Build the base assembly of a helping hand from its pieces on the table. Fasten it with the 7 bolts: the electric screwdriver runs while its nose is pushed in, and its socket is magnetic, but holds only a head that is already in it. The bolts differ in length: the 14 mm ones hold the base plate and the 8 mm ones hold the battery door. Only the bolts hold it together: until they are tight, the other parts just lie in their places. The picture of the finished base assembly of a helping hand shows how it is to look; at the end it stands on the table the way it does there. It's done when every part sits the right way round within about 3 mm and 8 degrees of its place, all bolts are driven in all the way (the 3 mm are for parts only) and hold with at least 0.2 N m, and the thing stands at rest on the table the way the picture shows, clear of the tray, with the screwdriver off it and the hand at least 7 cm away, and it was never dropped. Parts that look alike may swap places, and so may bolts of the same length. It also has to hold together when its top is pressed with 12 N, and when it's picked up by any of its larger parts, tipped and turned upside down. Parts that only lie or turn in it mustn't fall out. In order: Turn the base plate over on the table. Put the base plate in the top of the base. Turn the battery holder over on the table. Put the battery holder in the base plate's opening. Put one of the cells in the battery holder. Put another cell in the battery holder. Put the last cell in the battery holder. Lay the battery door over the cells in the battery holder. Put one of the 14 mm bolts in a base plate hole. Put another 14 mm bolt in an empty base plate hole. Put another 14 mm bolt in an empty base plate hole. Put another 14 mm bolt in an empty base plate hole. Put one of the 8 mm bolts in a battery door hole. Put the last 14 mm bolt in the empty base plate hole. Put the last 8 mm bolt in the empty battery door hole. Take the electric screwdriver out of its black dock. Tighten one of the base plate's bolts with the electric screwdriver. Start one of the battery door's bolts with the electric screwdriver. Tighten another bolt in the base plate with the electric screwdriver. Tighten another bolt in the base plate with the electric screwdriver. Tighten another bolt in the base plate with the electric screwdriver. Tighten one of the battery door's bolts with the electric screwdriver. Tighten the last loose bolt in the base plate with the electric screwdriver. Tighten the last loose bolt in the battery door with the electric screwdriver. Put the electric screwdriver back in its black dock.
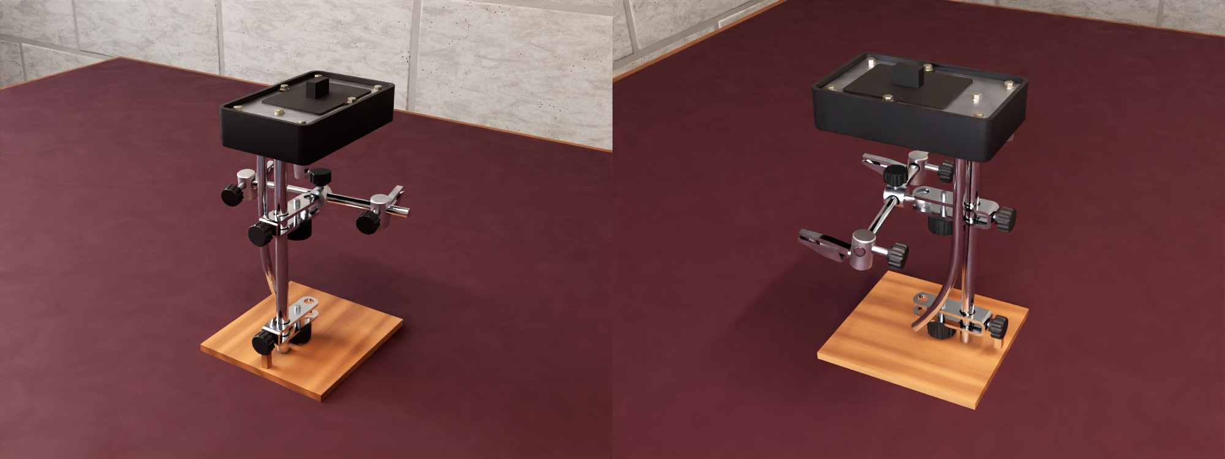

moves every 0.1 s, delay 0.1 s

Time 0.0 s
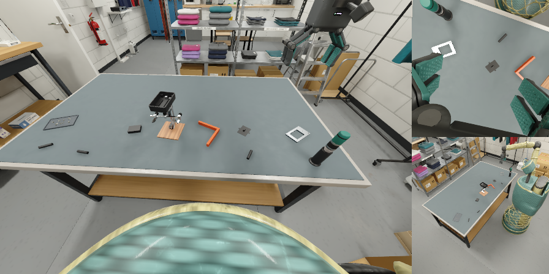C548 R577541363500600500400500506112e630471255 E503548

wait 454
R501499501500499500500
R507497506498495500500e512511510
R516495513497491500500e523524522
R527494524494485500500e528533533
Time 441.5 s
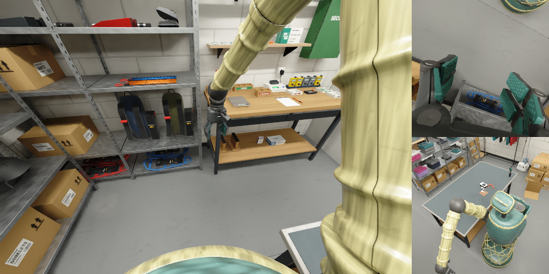C538 R513609395500600500405500470080e545470311 E491538

B517500500
B506500499
R502499498500501500500 B501500496
R506499498 B500500490
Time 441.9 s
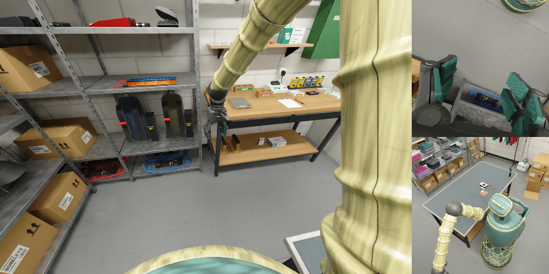C538 R513609395500600500405500470080e545470312 E491538

R512500500500502500500 B499500483
R516501499500503500500 B499500477
R518499497500503500500 B499500470
R517499498500503500500 B499500464
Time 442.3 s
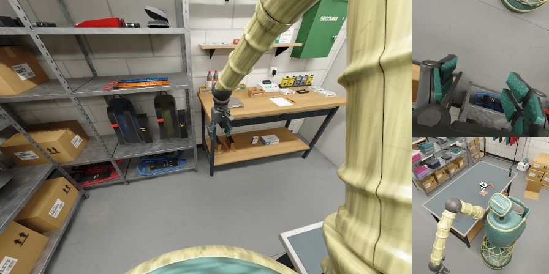C538 R520609395500600500403500474080e548469311 E491538

R517500498500503500500 B500500459
R516500498500502500500 B500500454
R515499498500502500500 B500500449
R515499497500502500500 B500500443
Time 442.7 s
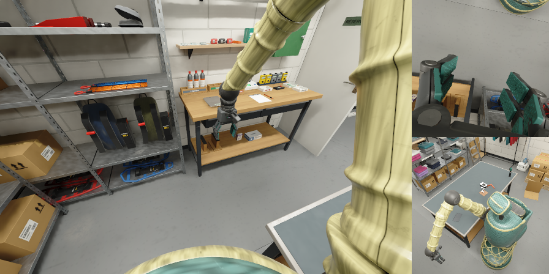C538 R526609394500600500403500477080e549469311 E491538

R515499497500503500500 B500500438
R514500498 B500500435
R512500498500502499500 B500500431
R511500497500502499500 B500500427
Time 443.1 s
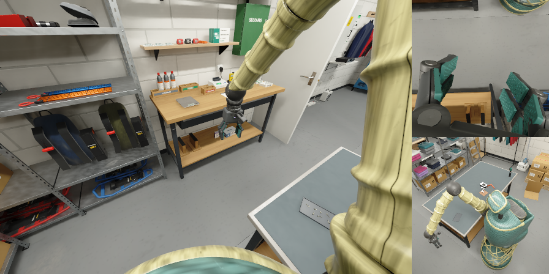C538 R533609393500600500402500481080e555468309 E491538

R510499497501502500500 B500500424
R509499498 B500500421
R508500498500501500500 B500500420
R506500498 B500500417
